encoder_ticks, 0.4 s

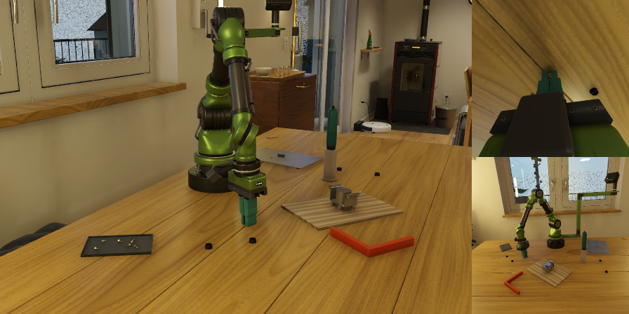R joints 49 25 -1 125 -2 37 -127, 226 -244 773, 3 6 -100, 88 -48 0, 6. Camera 716 -1305 1244, -43 87 -26, 90 45 1
2602,2335,2037,3465,2026,2468,602,6

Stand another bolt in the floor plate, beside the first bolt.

2597,2312,2034,3465,2016,2495,601,0
